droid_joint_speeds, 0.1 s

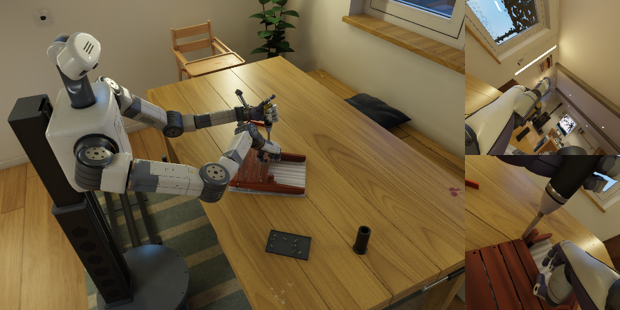R joints 68 7 -83 66 37 -63 58, 668 48 67, 0 0 -100, 99 16 0, 7, tips 18 31 107, 18 63 107, 7 43 74, -10 40 66, -21 39 59. L joints 39 15 -17 59 135 -58 -13, 670 83 279, -20 -95 25, -95 13 -29, 0, tips 67 -95 79, 22 -50 87, 5 -45 83, -11 -42 79, -29 -46 75. Torso joints 681. Base. Camera 323 -1036 1037, 13 77 -63, 97 -23 -7

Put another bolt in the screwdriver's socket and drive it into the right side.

[0.00, 0.00, 0.00, -0.01, 0.00, 0.00, 0.00, 0.92, 0.000, 0.000, 0.000, 0.000, 0.000, 0.000, 0.000, 0.000, 0.000, 0.000, 0.000, 0.000, 0.000, 0.000, 0.000, 0.01, -0.01, 0.00, -0.03, 0.00, -0.01, -0.01, 1.00, 0.000, 0.000, 0.000, 0.000, 0.000, 0.000, 0.000, 0.000, 0.000, 0.000, 0.000, 0.000, 0.000, 0.000, 0.000, 0.000, 0.000, 0.000, 0.00]
